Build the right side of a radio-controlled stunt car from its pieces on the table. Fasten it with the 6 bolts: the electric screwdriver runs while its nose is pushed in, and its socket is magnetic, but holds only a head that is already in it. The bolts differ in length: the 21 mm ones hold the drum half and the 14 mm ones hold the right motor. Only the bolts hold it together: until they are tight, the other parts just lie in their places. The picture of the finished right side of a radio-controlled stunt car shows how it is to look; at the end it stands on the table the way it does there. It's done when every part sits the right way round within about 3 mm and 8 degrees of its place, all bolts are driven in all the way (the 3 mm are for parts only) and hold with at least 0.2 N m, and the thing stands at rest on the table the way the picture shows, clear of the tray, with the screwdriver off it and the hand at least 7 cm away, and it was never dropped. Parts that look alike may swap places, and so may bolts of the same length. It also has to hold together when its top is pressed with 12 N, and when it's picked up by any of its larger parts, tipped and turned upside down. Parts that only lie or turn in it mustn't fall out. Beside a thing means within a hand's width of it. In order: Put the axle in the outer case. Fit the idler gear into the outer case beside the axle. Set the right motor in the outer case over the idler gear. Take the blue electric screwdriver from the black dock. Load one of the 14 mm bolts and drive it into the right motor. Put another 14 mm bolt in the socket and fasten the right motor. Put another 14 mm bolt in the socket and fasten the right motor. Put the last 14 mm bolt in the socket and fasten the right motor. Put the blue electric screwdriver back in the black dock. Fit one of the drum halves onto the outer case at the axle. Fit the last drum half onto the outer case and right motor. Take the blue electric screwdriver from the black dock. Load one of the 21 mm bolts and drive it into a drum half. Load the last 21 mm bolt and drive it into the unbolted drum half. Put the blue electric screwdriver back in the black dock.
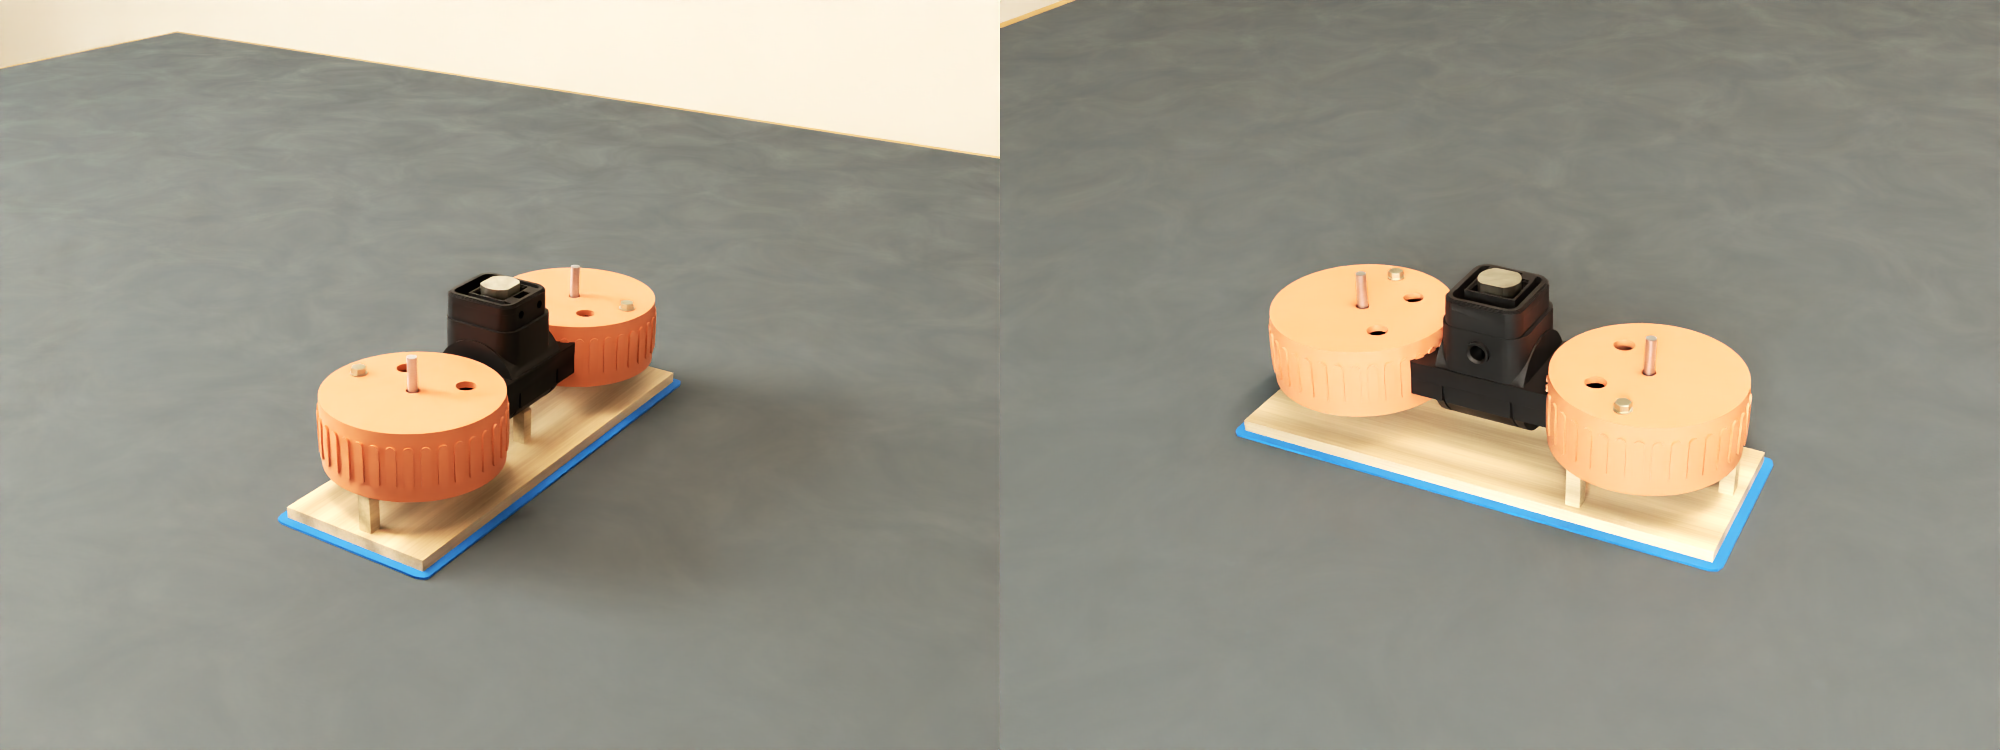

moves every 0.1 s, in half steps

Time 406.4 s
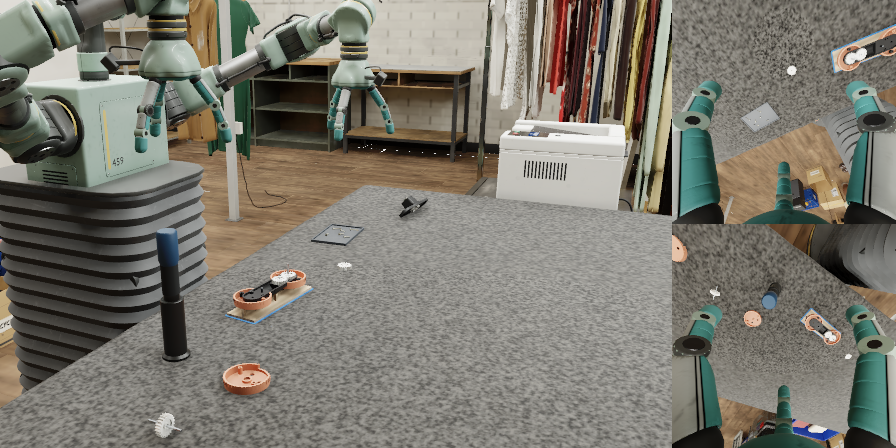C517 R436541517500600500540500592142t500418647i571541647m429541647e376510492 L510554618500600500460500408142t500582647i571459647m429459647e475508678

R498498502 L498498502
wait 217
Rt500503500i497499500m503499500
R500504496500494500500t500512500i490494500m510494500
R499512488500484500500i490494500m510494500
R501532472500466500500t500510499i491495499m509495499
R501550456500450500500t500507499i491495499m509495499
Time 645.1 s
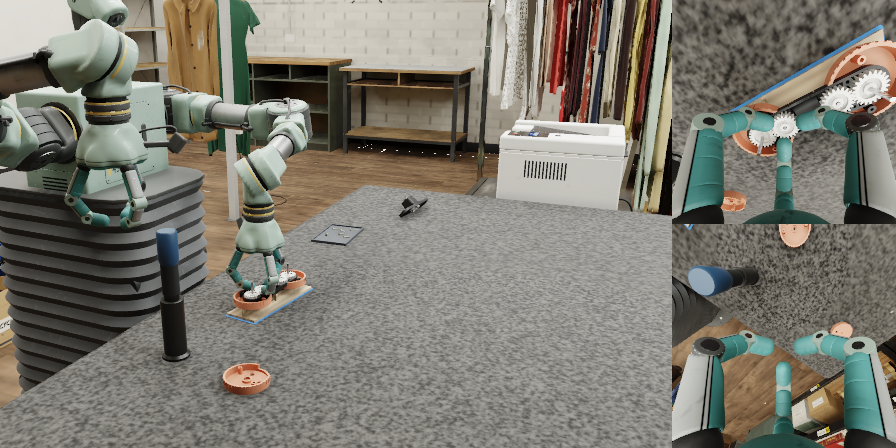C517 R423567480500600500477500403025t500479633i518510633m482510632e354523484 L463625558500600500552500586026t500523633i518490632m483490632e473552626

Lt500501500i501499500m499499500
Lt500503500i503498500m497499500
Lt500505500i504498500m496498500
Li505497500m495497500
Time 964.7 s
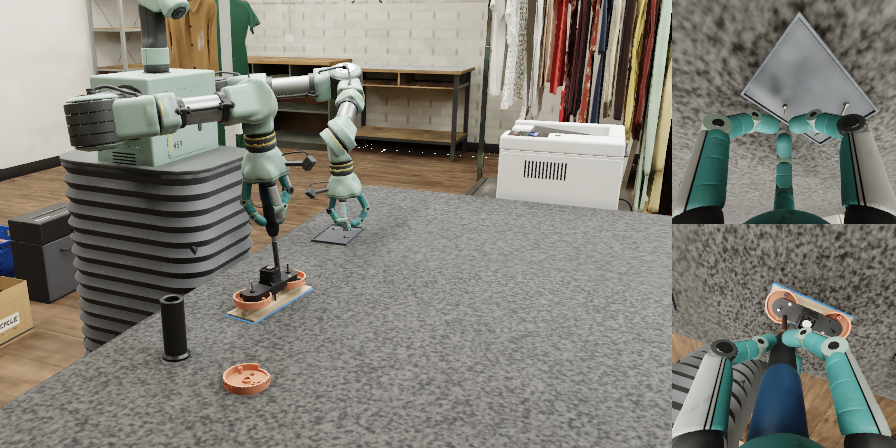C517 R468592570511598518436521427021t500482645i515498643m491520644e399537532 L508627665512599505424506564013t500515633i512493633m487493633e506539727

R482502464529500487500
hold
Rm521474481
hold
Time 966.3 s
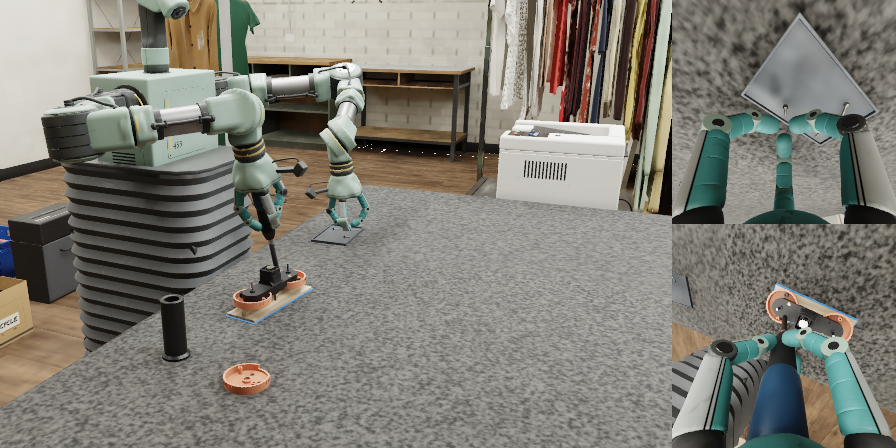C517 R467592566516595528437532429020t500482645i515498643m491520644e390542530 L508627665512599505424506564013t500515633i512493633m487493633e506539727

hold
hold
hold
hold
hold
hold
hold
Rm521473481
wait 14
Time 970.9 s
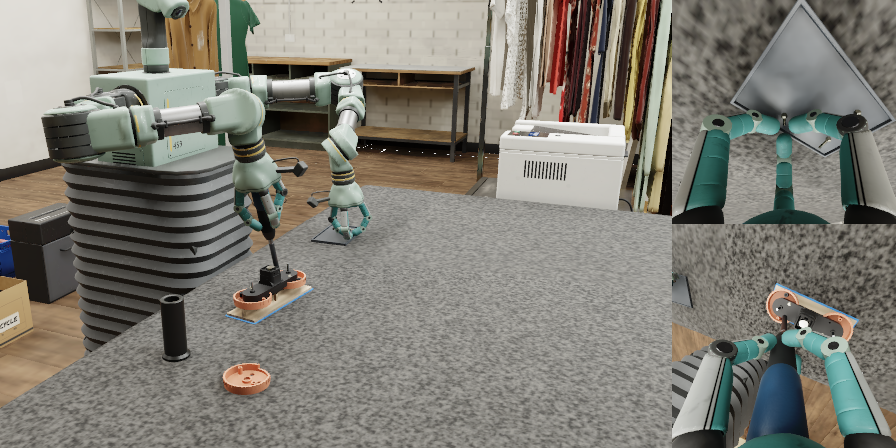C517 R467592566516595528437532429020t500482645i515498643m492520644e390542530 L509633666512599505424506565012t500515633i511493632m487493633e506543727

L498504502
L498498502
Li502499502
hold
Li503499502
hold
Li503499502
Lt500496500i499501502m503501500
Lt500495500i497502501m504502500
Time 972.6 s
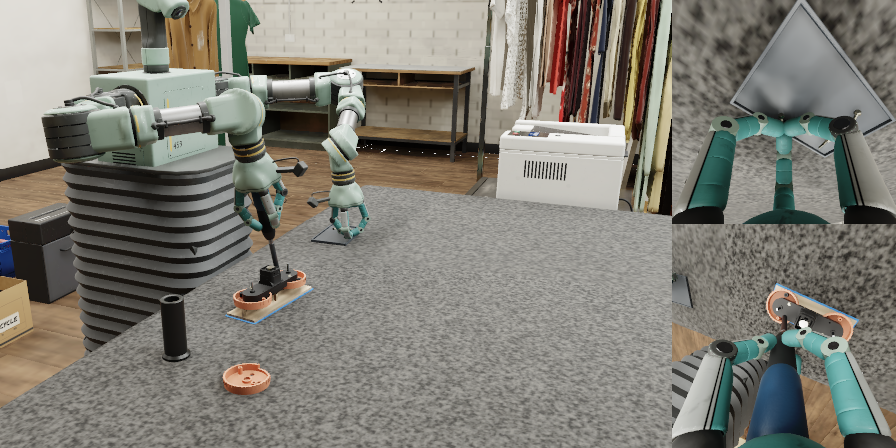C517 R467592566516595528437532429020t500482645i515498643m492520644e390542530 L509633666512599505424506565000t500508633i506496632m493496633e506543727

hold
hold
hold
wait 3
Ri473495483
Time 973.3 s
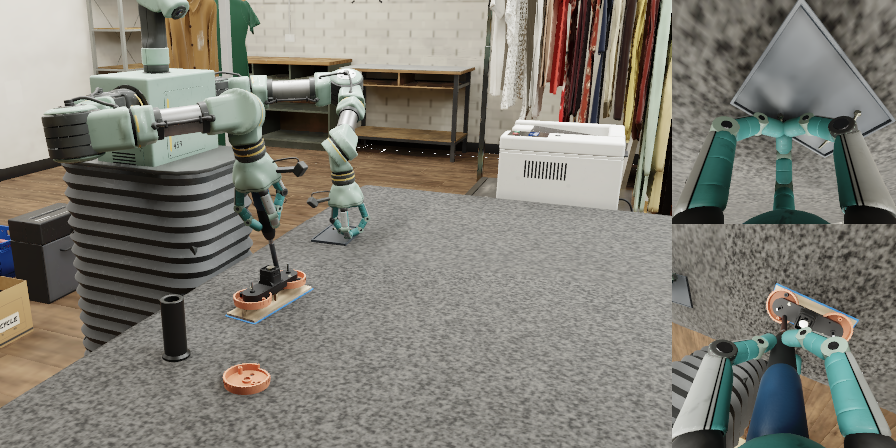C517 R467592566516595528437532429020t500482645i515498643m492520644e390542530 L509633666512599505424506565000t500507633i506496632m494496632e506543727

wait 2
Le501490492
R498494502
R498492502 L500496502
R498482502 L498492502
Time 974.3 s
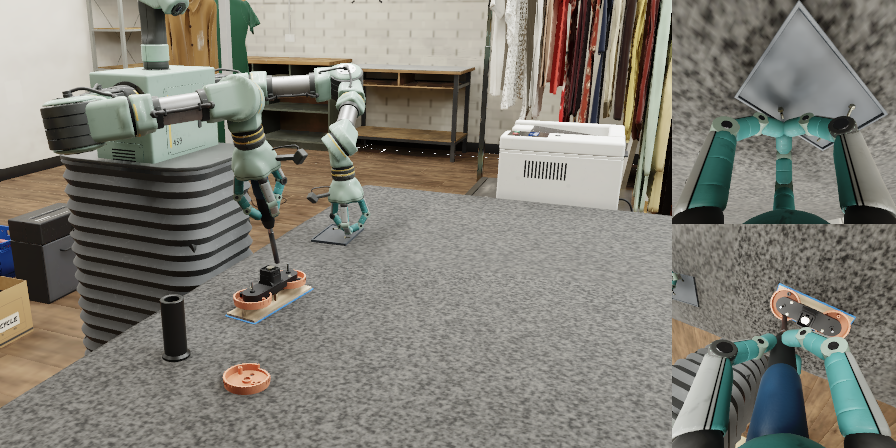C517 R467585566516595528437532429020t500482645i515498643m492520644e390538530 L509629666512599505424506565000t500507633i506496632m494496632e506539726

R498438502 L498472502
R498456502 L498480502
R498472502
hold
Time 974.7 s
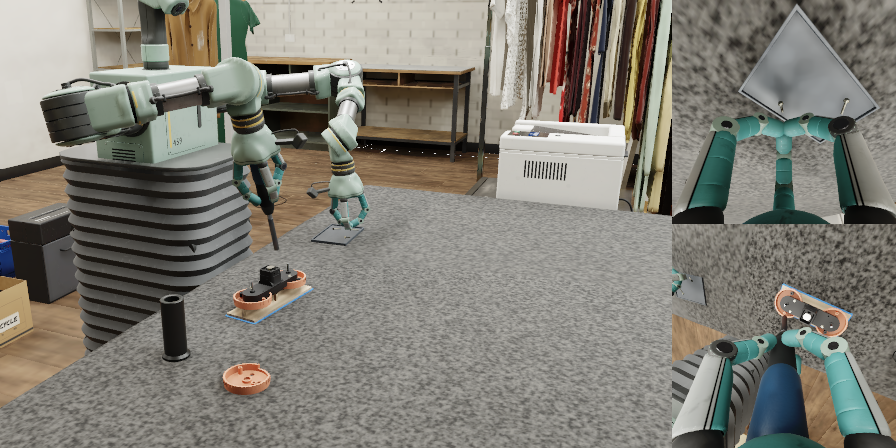C517 R467579566516595528437532429020t500482645i515498643m492520644e391535530 L509627666512599505424506565000t500507633i506496632m494496632e506537727

hold
hold
hold
R498496502
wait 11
L498496500
L498494500
Lt500499498i499501498m502501498
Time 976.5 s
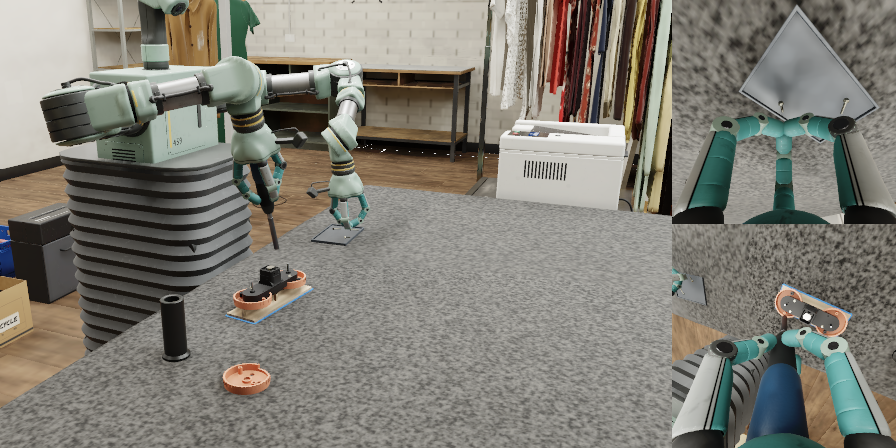C517 R467579566516595528437532429020t500482645i515498643m492520644e391534530 L509627666512599505424506565000t500507633i506496632m494496632e506537727

Lt500504500i503499500m497498500
L496500502t500507500i506497501m494497500
L496500500498500502500
Lt500504500
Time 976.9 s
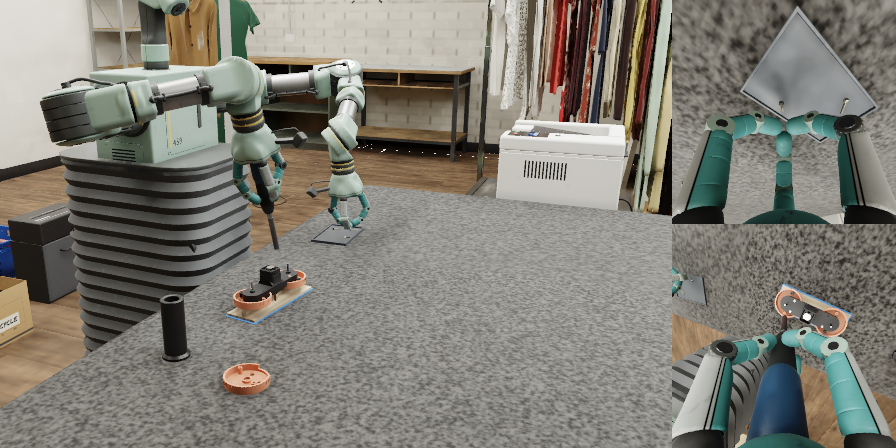C517 R467579566516595528437532429020t500482645i515498643m492520644e391534530 L509626666512599505424506565009t500513633i510494633m489494632e506537727

Li502499500
L498498502500500500500m499499500
hold
hold
hold
hold
hold
hold
hold
Ri473494483
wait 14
L498502502500502500500
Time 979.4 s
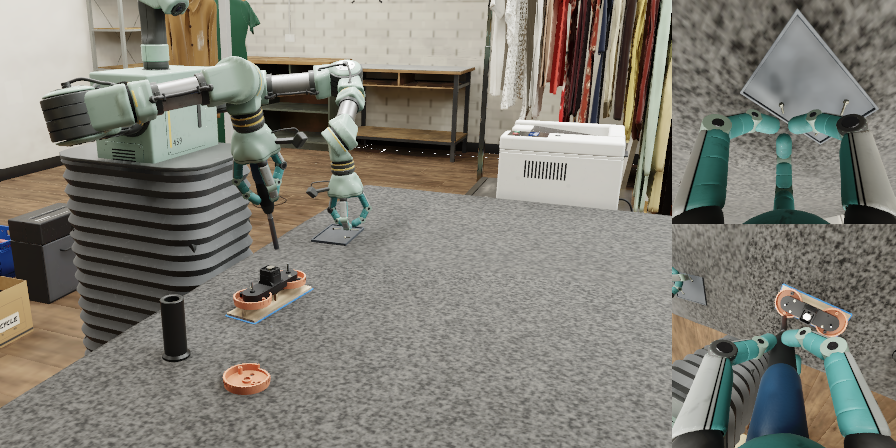C517 R467579566516595528437532429020t500482645i515497643m492520644e391534530 L509627666511599504424506565013t500514632i512493633m487493632e506537727

L498504500500506498500
L500508500500508498500
L500510500500508498500
L500512500500506500500
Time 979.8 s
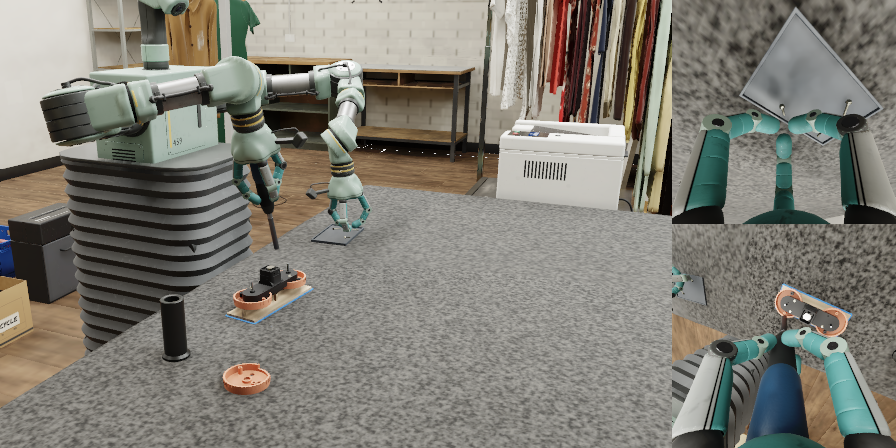C517 R467579566516595528437532429020t500482645i515497643m492520644e391534530 L509628665512599504426506567013t500514632i512493633m487493632e506538726

L500512502500504500500
Rm521471480 L500512502
L500510502
L498510502
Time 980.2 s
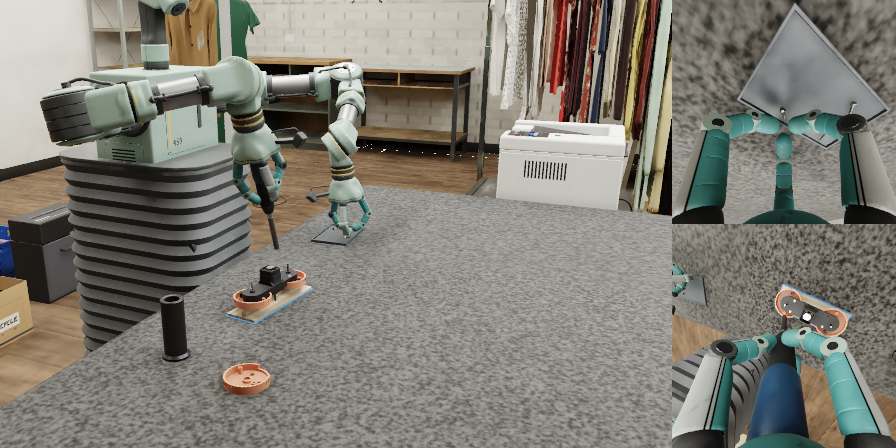C517 R467579566516595528437532429020t500482645i515497643m491520644e391534530 L509630665512599504427506569013t500514632i512493633m487493632e506539726

L498510502
L498512502
L500512502
L500510502
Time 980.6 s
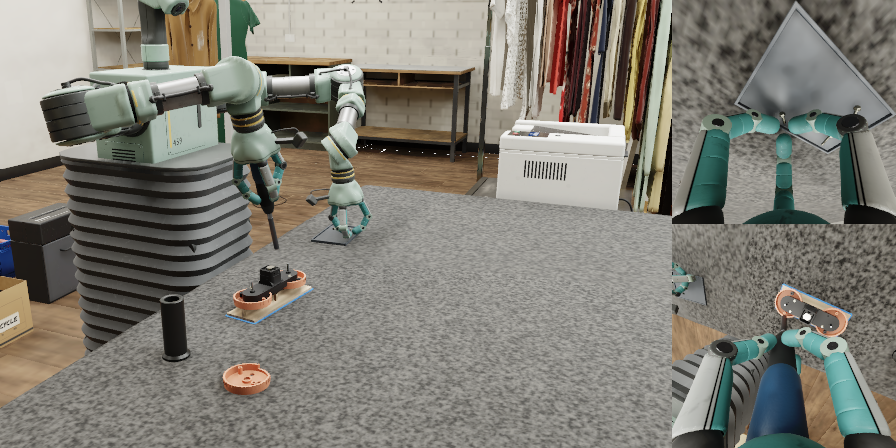C517 R467579566516595528437532429020t500482645i515497643m491520644e391534530 L509632665512599504428506569013t500514632i512493633m487493632e506540725

hold
L498504502
hold
L498504502
L498504502
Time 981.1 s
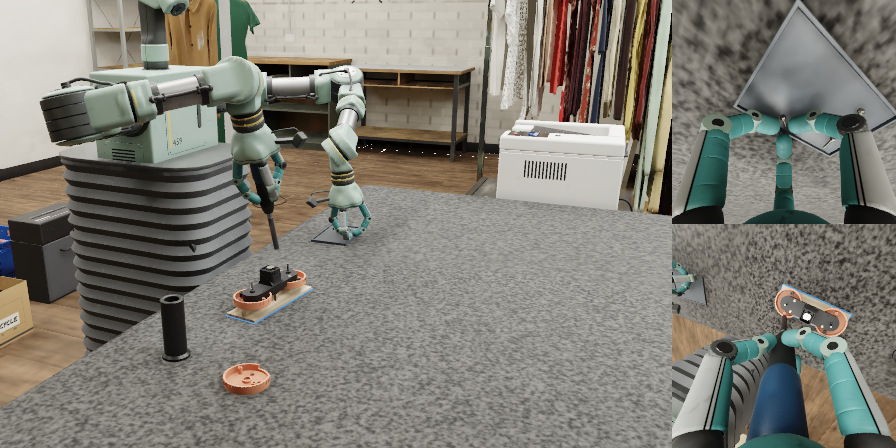C517 R467579566516595528437532429020t500482645i515497643m491520644e391534530 L509633665512599504428506569012t500514632i512493632m487493632e506541725

L498506504
L498498504
L498496504i502499502
hold
Li502499502
Li502499502
Li502499502
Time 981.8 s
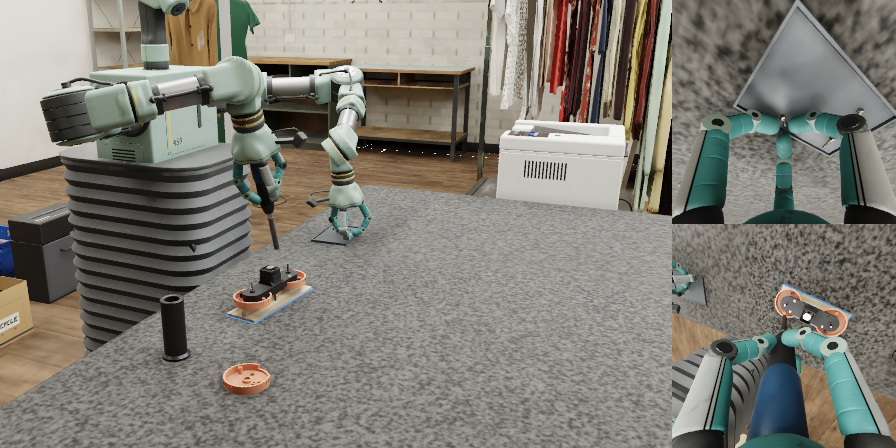C517 R467579566516595528437532429020t500482645i515497643m491520644e391534530 L509633665512599504427506569013t500514632i512493632m487493632e506541725

Lt500496500i498502501m503502500
Lt500495500i496503500m504502500
Lm504502500
Lt500495500i496503500m504502500
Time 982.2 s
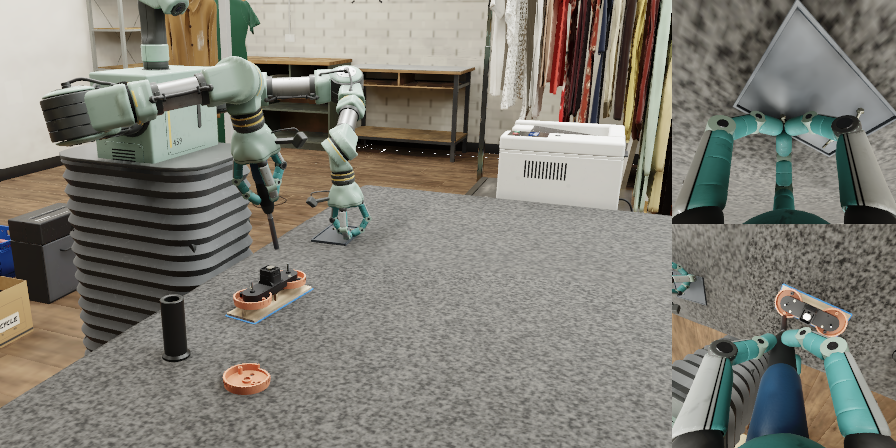C517 R467579566516595528437532429020t500482645i515497643m491520644e391534530 L509633665512599504428506569004t500510632i509495632m491495632e506541725

Lt500496500i496502500m504502500
Lt500501500i496502500m504502500
Lt500501500i496502500m504503500
Lt500497498i498502498m503502497
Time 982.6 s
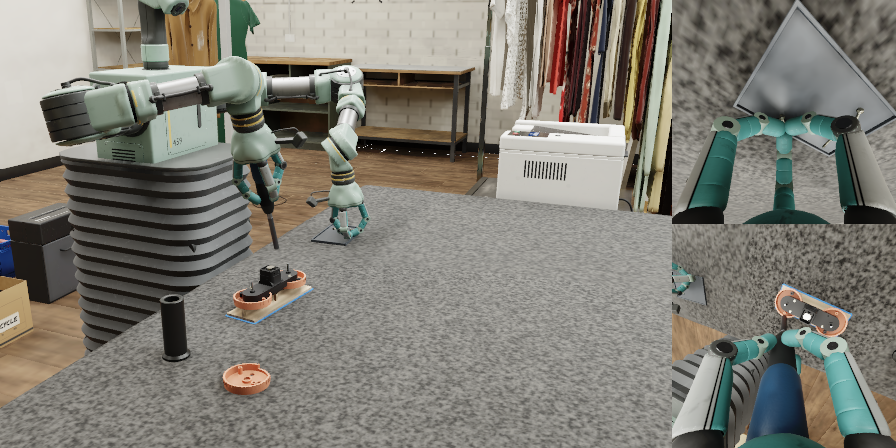C517 R467579566516595528437532429020t500482645i515497643m491520644e391534530 L509633665512599504428506569000t500510633i506497633m493497633e506541725

L498500502t500494497i496502497m505502496
hold
Li496502497
hold
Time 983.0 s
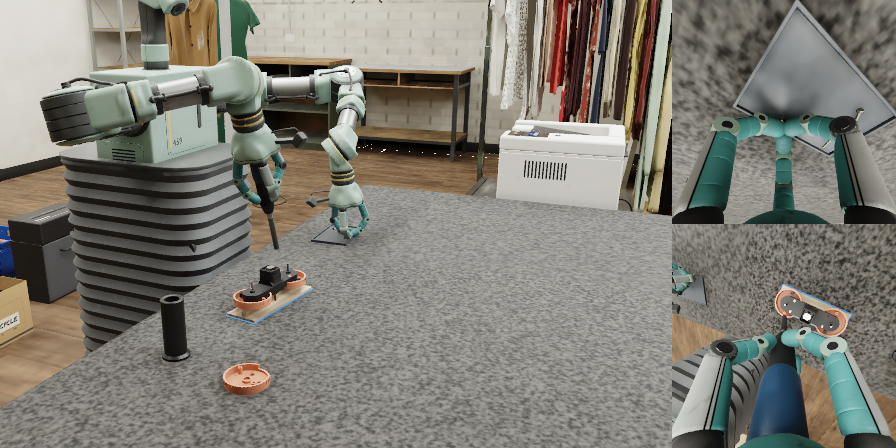C517 R467579566516595528437532429020t500482645i515497643m491520644e391534530 L509633665512599504427506569000t500508632i506496632m493496633e506541725

hold
hold
hold
hold
hold
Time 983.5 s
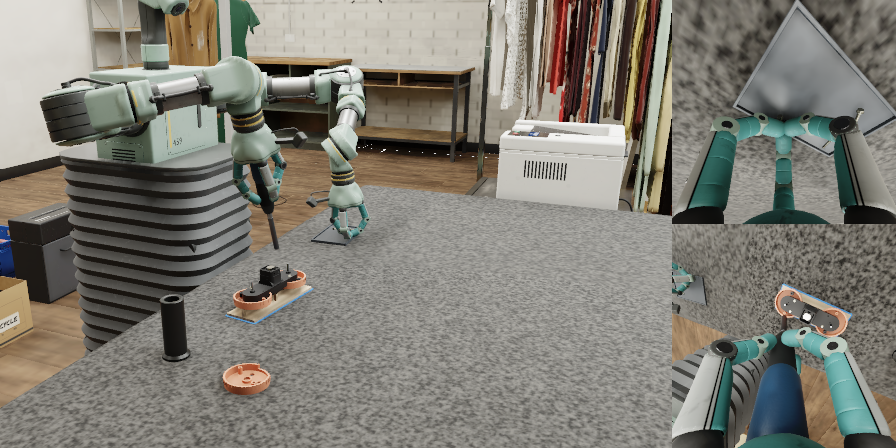C517 R467579566516595528437532429020t500482645i515497643m491520644e391534530 L509633665512599504428506569000t500508632i506496632m493496633e506541725

Le499492494
L498496502
L498494502
Rm520471479 L498488502
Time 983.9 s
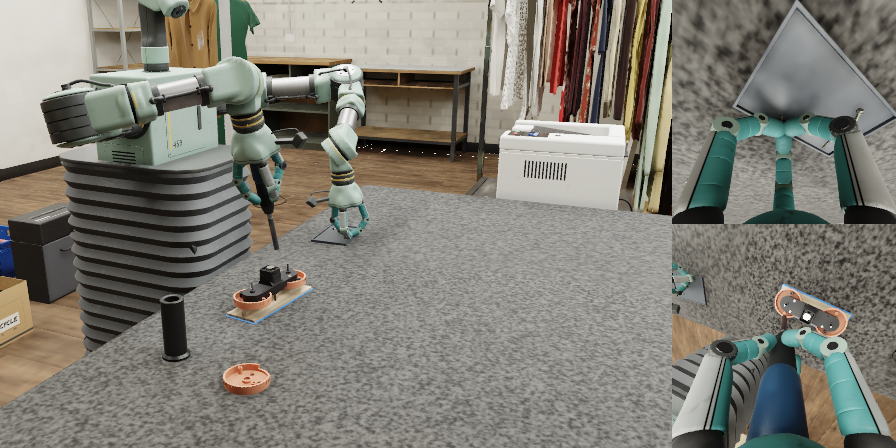C517 R467579566516595528437532429020t500482645i515497643m491520644e391535530 L509633665512599504427506569000t500507633i506496632m494496633e506540725

L498482502
L498474502
L498468502
L498468504
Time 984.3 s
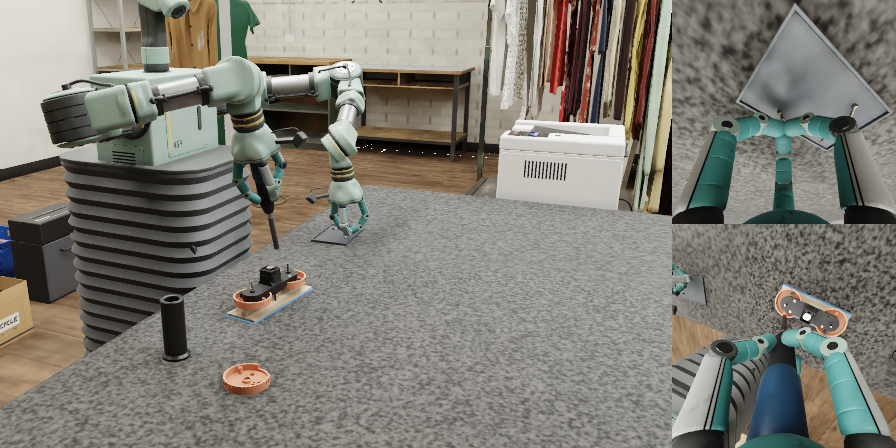C517 R467578566516595528437532429020t500482645i515497643m491519644e391535530 L509630665512599504428506569000t500507633i506496632m494496633e506538725

L498472504
L500480504
hold
hold
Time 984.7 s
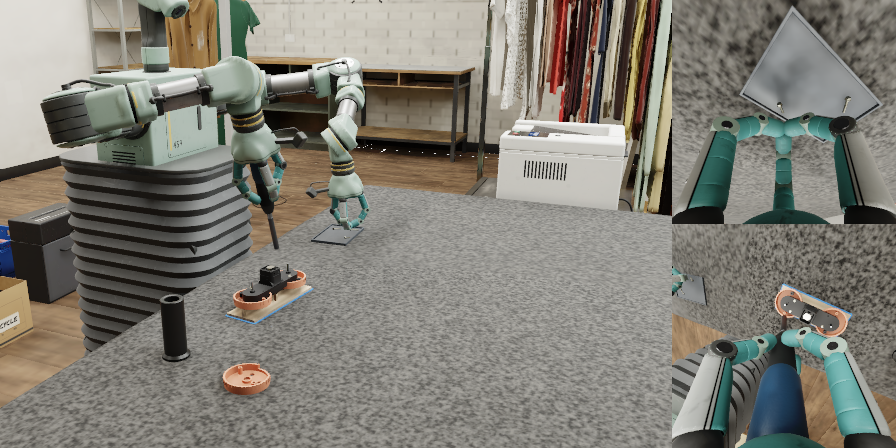C517 R467579566516595528437532429020t500482645i515497643m491519644e391535530 L509627666512599504428506569000t500507633i506496632m494496633e505535726

L498496502
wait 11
Rt500522488
hold
hold
hold
Lt500497498i497502498m503502497
Lt500501499i501500499m500500498
Lt500505500i505497500m495498500
Lt500507500i506497500m494497500
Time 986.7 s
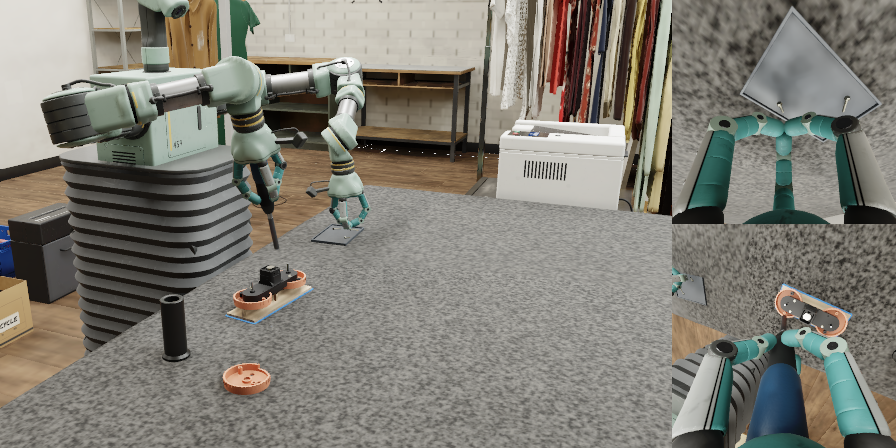C517 R467579566516595528437532429020t500482645i515497643m491519644e391535530 L509626666512599504428506569004t500510632i508495632m491495632e505535726

Li505497501
hold
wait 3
L500500502
hold
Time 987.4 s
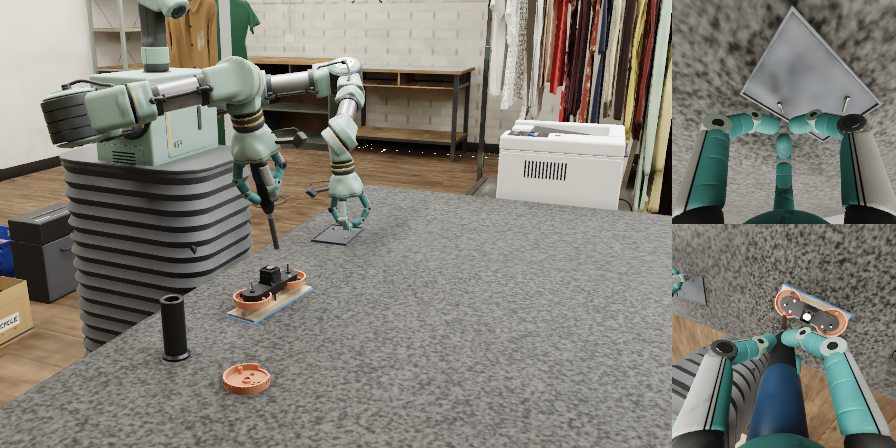C517 R467579566516595528437532429020t500482645i515497643m491519644e391535530 L509627666512599504427506569013t500515632i512493632m487493632e505535726

hold
hold
hold
hold
hold
hold
hold
hold
Rm520470479
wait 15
L498498502
L498500502498506500500
L500504502498514500500
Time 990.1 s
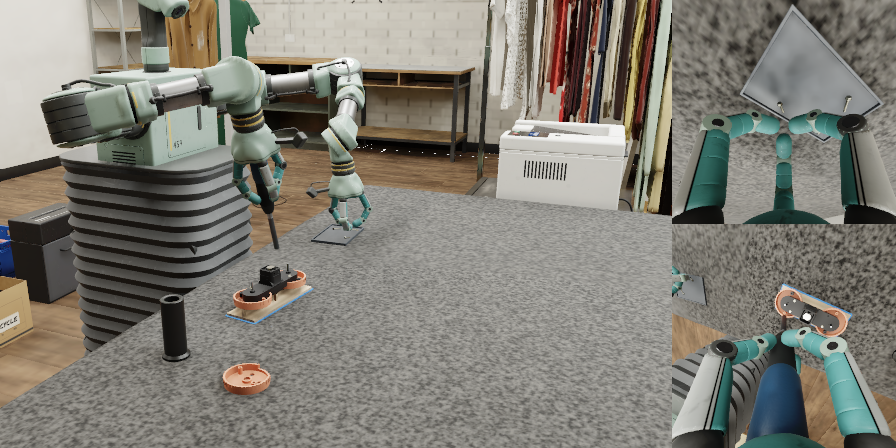C517 R467579566516595528437532429020t500482645i515497643m491519644e391535530 L509627666512599503428506569013t500515632i512493632m487493632e505535726

L500508500498520500500
L500510500500524500500
L500510500500518500500
L500510500500512500500
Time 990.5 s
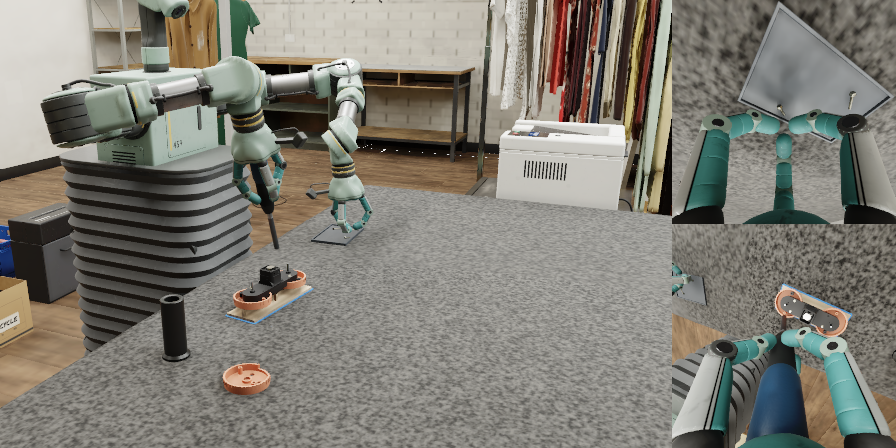C517 R467579566516595528437532429020t500482645i515497643m491519644e391535530 L509628665512599502436506576013t500515632i512493632m487493632e505536726

L500510500
L498510500
L498510500
L498510502
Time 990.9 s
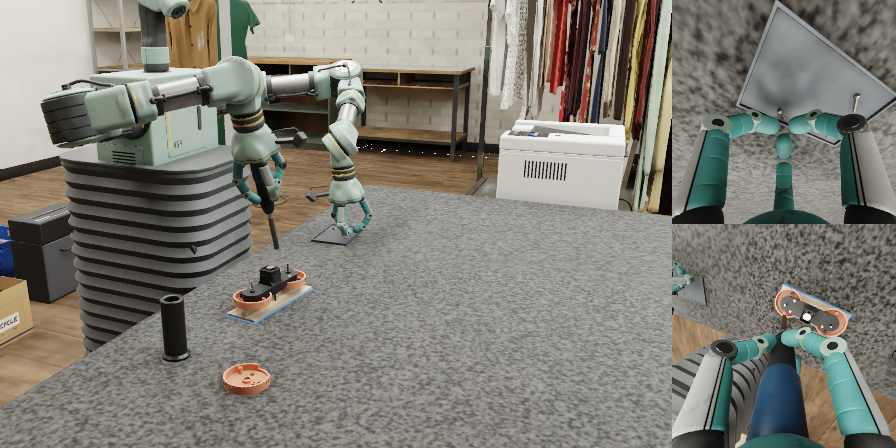C517 R467579566516595528437532429020t500482645i515497643m491519644e391535530 L509631665512599502437506578013t500515632i512493632m487493632e506537726

L500510502
L500512502
L500510500
L498508500
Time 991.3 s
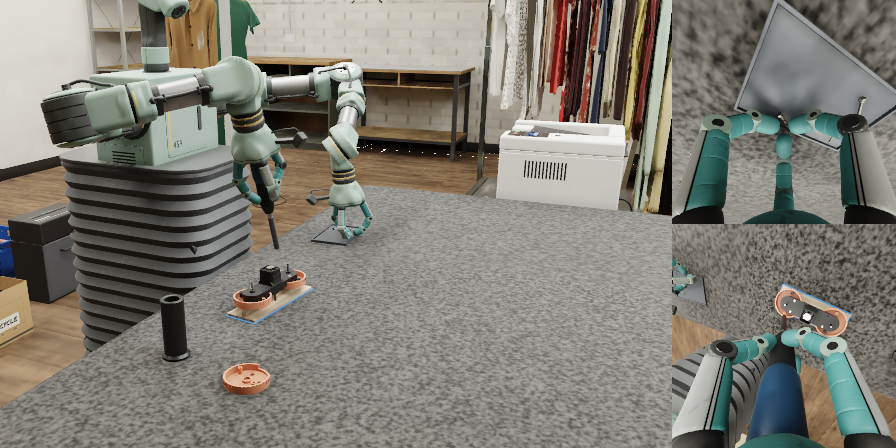C517 R467579566516595528437532429020t500482645i515497643m491519644e391535530 L510633665512599502437506578013t500515632i512493632m487493632e506539725

L498506502
Ri474494482
L498504504
L498504504i501500501
L498498502
Li502500502
hold
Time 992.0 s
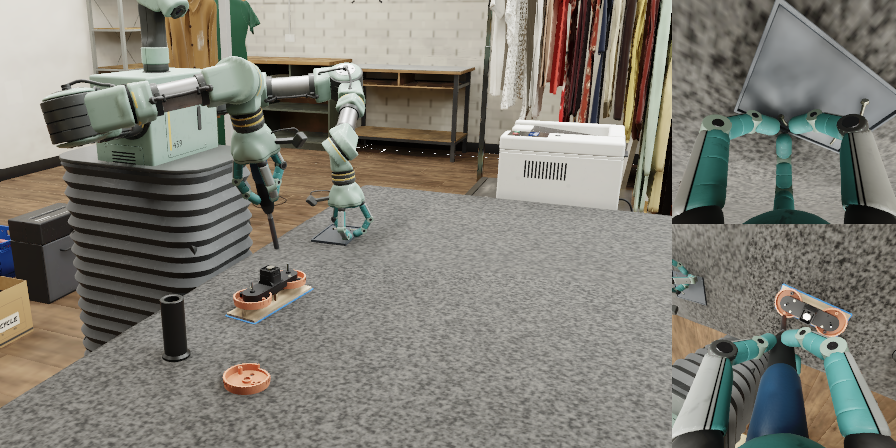C517 R467579566516595528437532429020t500482645i515497643m491519644e391535530 L510633665512599502437506578013t500515632i512493632m487493632e506539725

hold
L498498504i502500502
hold
Li503500502
Lt500495500i497503500m504502500
Ri474494483 Li496503500
Lt500495500m504502500
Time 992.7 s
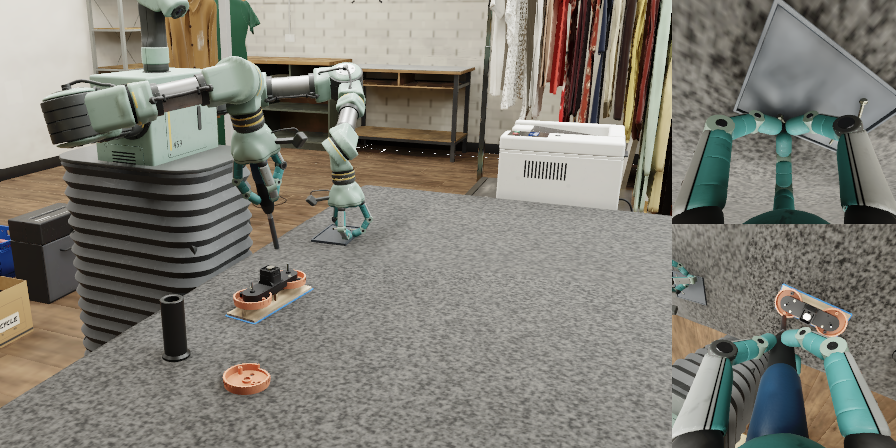C517 R467579566516595528437532429020t500482645i515497643m491519644e391535530 L509633665512599502437506578006t500510632i509495632m490494633e506539725

Lt500495500i496502500m504503500
Lt500496500i496502500m504503500
Lt500501500i496502500m504503500
Lt500499500i499501500m502501499
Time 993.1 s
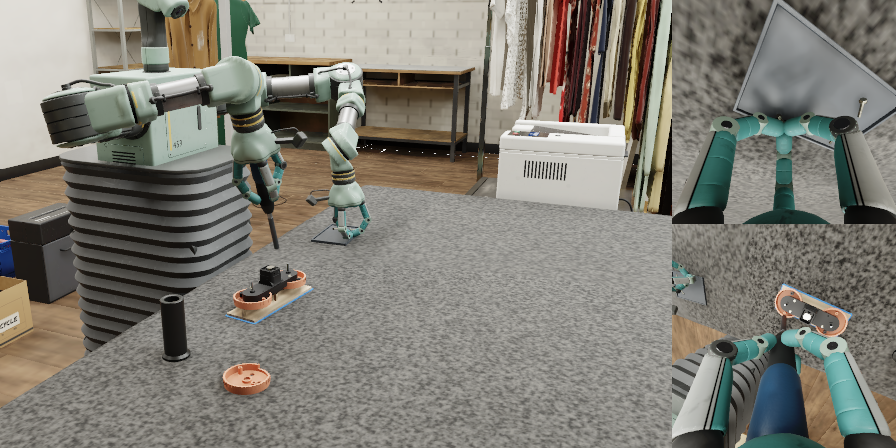C517 R467579566516595528437532429020t500482645i515497643m491519644e391535530 L510633665512599502437506578000t500509633i506496633m493496633e506539725

Lt500496498i496503497m504502497
Lt500495497i496503496m505503496
L498498502
Lm505503496
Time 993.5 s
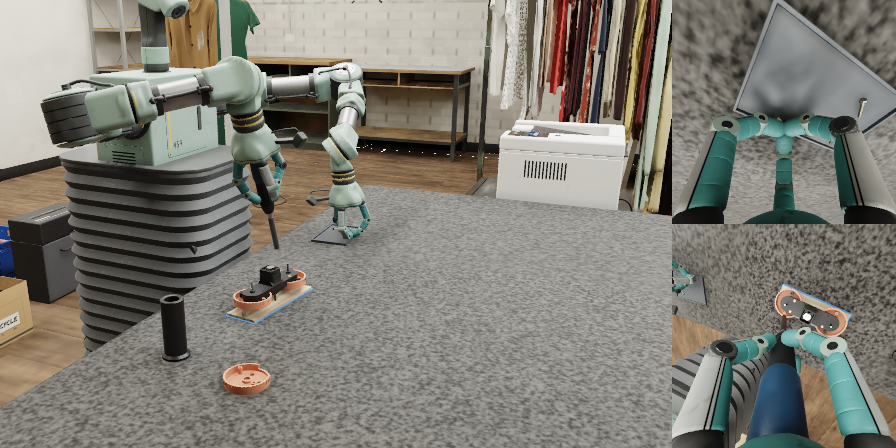C517 R467579566516595528437532429020t500482645i515497643m491519644e391535530 L510633665512599502437506578000t500508633i506496632m493496633e506539725

hold
hold
hold
hold
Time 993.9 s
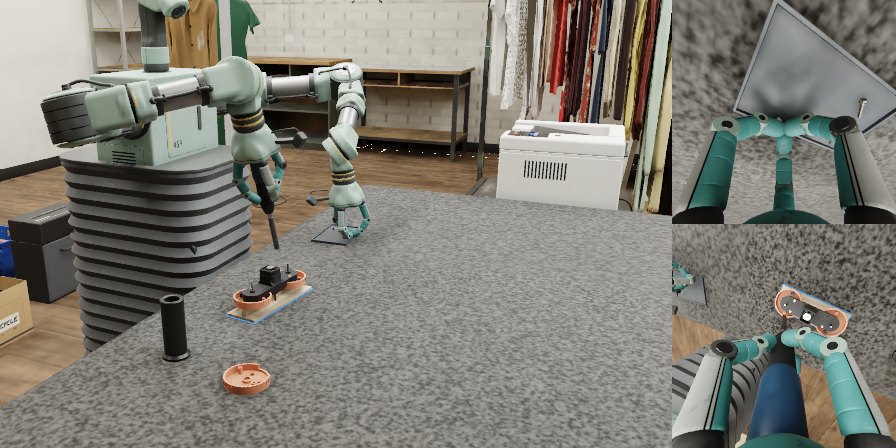C517 R467579566516595528437532429020t500482645i515497643m491519644e391535530 L510633665512599502437506578000t500508632i506496632m493496633e506539725

hold
hold
hold
L498496502
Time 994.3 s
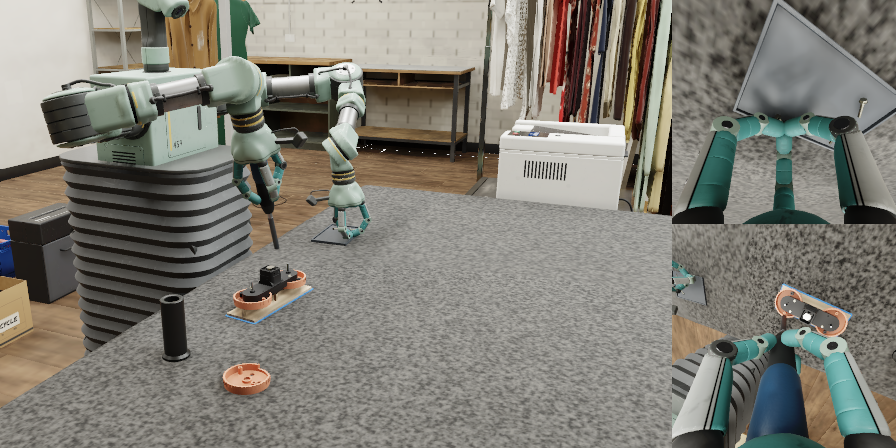C517 R467579566516595528437532429020t500482645i515497643m491519644e391535530 L510633665512599502437506578000t500508632i506496632m493496633e506539725

L498492502
L498484502
Rt499523487 L498476500
L496470500
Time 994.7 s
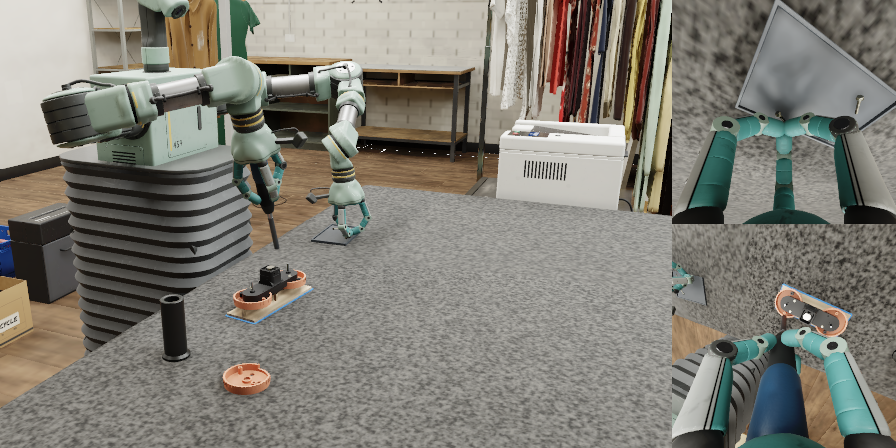C517 R467579566516595528437532429020t500482645i515497643m491519644e391535530 L509631665512599502437506578000t500508632i506496632m493496633e506538725

L496466500
Rt499523487 L498470502
Rt499523487 L498474502
Rt499523487
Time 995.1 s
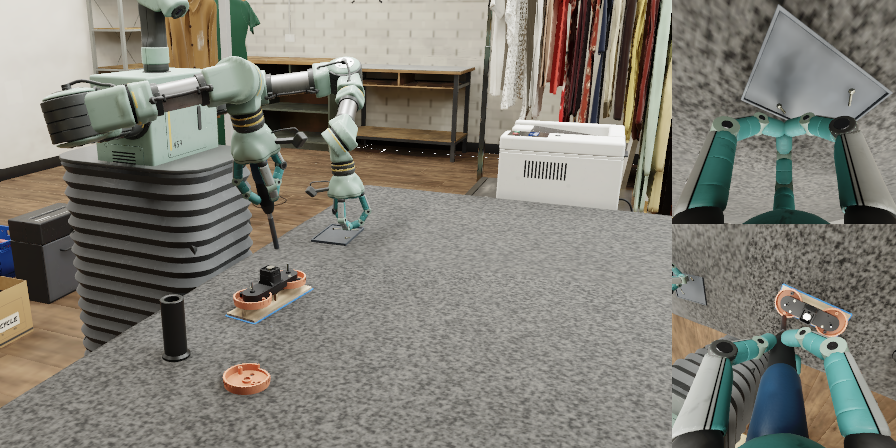C517 R467579566516595528437532429020t500482645i515497643m491519644e391535530 L509627665512599502437506578000t500508632i506496632m493496633e505535726

Rt499523487
Rt499523487
Rt499523487
Rt499523487
Rt499523487
Rt499523487
Rt499523487
Rt499523487
Rt499523487
Rt499523487
Rt499523487
Rt499523487
Rt499523487
Rt499523487
Rt499523487
Rt499523487
Rt499523487
Rt499523487
Rt499523487 L500498502t500498498i498502498m504502497
Rt499523487 L500500504t500503499i503499499m499499498
Rt499523487 L500502504t500508500i508496500m493496499
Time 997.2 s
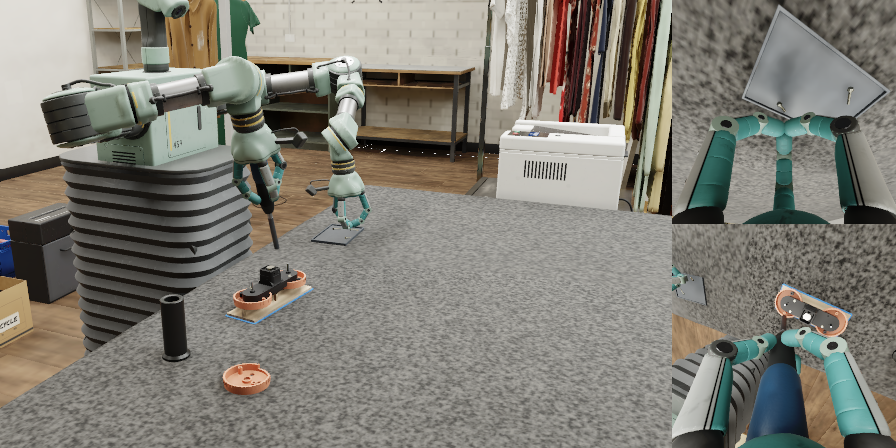C517 R467579566516595528437532429020t500482645i515497643m491519644e391535530 L509626665512599502437506578001t500509632i507496631m492496632e505534726

Rt499523487 Lt500509501i508495501m492495500
Rt499523487 L498502504t500507501
Rt499523487
Rt499523487
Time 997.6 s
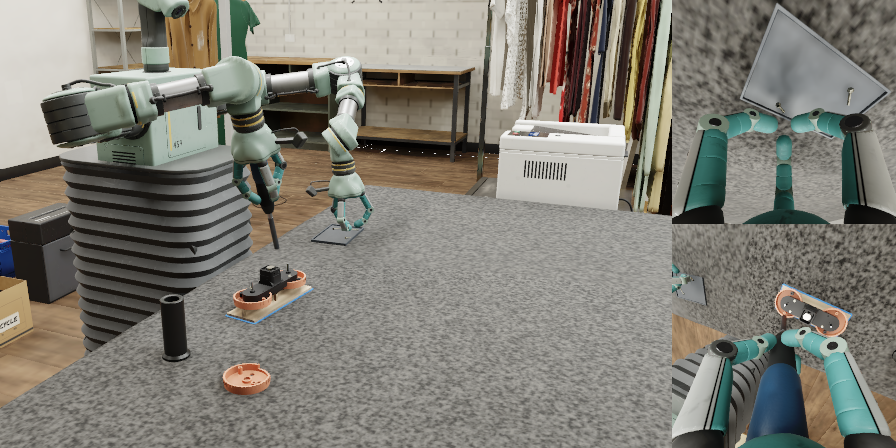C517 R467579566516595528437532429020t500482645i515497643m491519644e391535530 L509627665512599502437506578018t500517633i514492633m485491632e505535726

Rt499523487
Rt499523487i474495483 Li501500500
Rt499523487
Rt499523487
Rt499523487
Rt499523487
Rt499523487
Rt499523487
Rt499523487
Rt499523487
Rt499523487
Rt499523487
Rt499523487
Rt499523487
Rt499523487
Rt499523487
Rt499523487
Rt499523487
Rt499523487
Rt499523487
Rt499523487
Rt499523487
Rt499523487
Rt499523487
Rt499523487
Rt499523487 L498500502
Rt499523487i475495484 L498502500502500500500
Rt499523487 L498506498502502500500
Rt499523487 L498508498
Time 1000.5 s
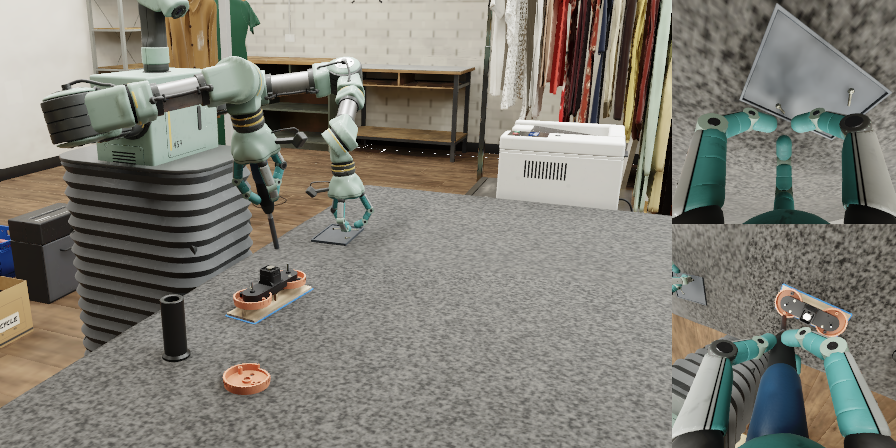C517 R467579566516595528437532429020t500482645i515497643m491519644e391535530 L509627665512599502438506578019t500518633i515492633m485491632e505535726

Rt499523487 L498510498
Rt499523487 L498510500500502498500
Rt499523487 L498510500
Rt499523487 L498508502
